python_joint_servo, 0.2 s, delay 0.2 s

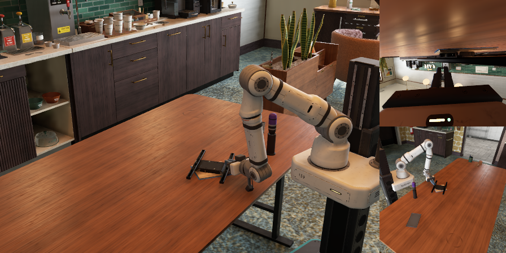R joints 23 53 139 -106 78 11, 298 -330 54, -17 -95 -25, 99 -17 -3, 6. Torso joints 460. Base. Camera 1498 866 930, -59 -71 -39, -77 64 0
arm.servo_j([0.402, 0.925, 2.433, -1.845, 1.364, 0.184])
arm.gripper.move(0.006)
torso.move(0.460)
base.move(0.000, 0.000, 0.000)

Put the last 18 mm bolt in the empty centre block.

arm.servo_j([0.414, 0.923, 2.440, -1.857, 1.367, 0.189])
arm.gripper.move(0.000)
